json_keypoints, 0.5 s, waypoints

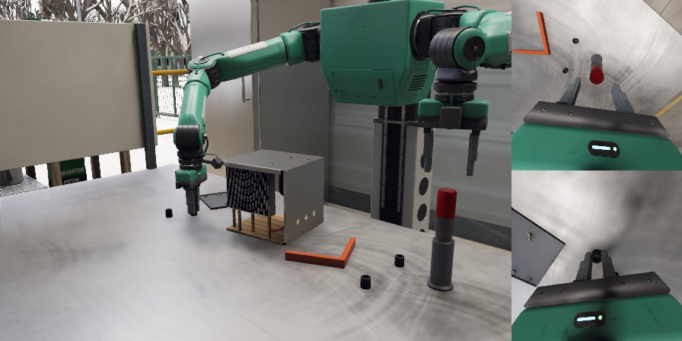R 642 -209 20, 0 0 -100, 87 50 0, 19. L 541 486 236, -1 0 -100, -33 94 0, 60. Camera 1343 864 438, -64 -73 -24, -75 67 -3
{"right": {"points": [642.1, -208.4, 140.4, 625.3, -218.3, 20.5, 658.7, -199.1, 20.4]}, "left": {"points": [541.4, 486.8, 356.4, 527.5, 524.3, 236.4, 553.9, 448.6, 236.4]}}

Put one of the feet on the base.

{"right": {"points": [638.9, -171.1, 230.3, 630.8, -176.9, 110.3, 646.7, -164.6, 110.3]}, "left": {"points": [525.9, 415.7, 354.9, 496.3, 442.4, 234.8, 555.3, 388.0, 235.0]}}
